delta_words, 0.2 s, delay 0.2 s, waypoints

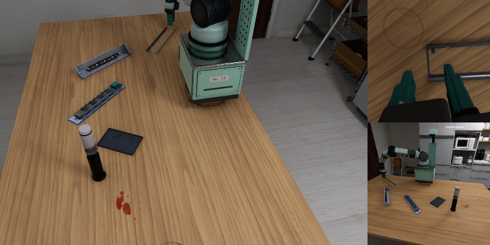R -62 812 1690, 0 100 0, -22 0 -98, 42. Camera 859, 1 70 72, 100 -2 0

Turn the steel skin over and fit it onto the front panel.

R left 3 up 3 near 9 ccw 25 open 39
